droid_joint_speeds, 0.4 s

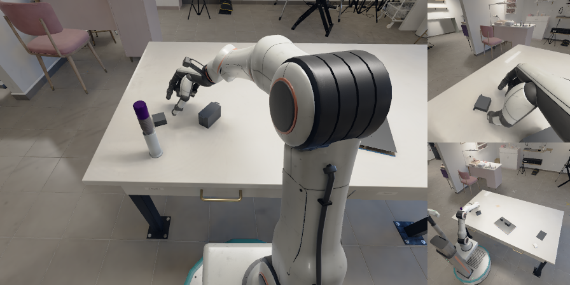R joints -12 19 100 48 47 -50, 644 315 79, -21 55 -81, 93 36 0, 48, tips 21 19 177, 21 115 178, 9 62 105, -14 57 94, -30 55 85. Torso joints 290. Base. Head 0 50. Camera 19 157 592, 64 0 -77, 0 -100 0

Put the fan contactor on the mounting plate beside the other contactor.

[-0.18, 0.02, 0.09, 0.19, -0.23, 0.02, 0.69, 0.000, -0.002, 0.000, 0.000, -0.002, 0.000, -0.001, 0.000, 0.000, 0.000, 0.000, -0.001, -0.001, 0.000, -0.001, 0.000, 0.000, 0.000, 0.000, 0.00, 0.00]
